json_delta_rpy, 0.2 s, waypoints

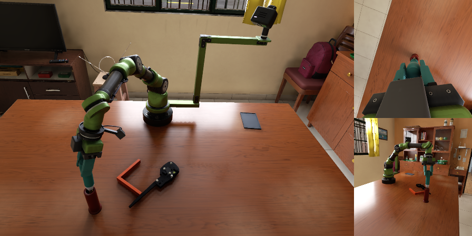R 561 -217 231, 18 -29 -94, -85 -53 0, 37. Camera 1037 26 797, -79 7 -61, 4 100 5

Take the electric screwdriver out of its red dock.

{"arm": {"position": {"x": -6.1, "y": 11.8, "z": 16.7}, "rotation": {"roll": -0.1, "pitch": -0.1, "yaw": 0.1}, "grip": 0.29}}
